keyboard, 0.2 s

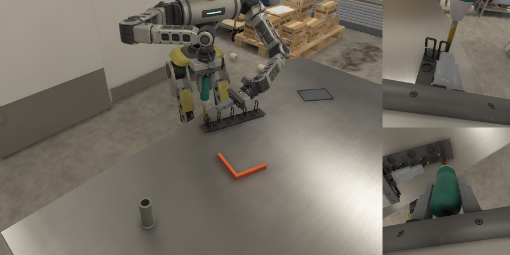R 54 638 1061, 0 100 0, -91 0 -41, 36. L 120 754 1085, -86 32 -39, -41 0 91, 0. Base. Camera 1590, 0 62 78, 100 0 0

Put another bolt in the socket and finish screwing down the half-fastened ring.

R> f2 s1 x10
